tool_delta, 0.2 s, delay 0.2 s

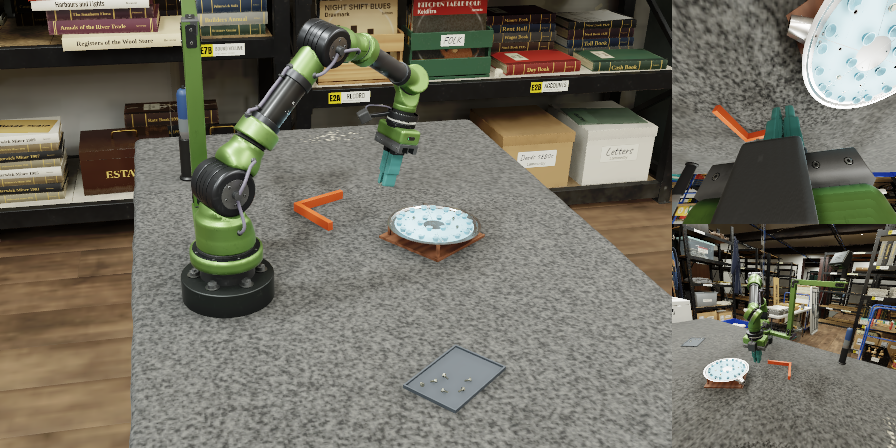R 117 677 1658, -20 97 -11, 49 1 -87, 6. Camera 1534, 0 43 90, 100 -1 0

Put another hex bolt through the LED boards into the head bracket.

R496567492497537470499
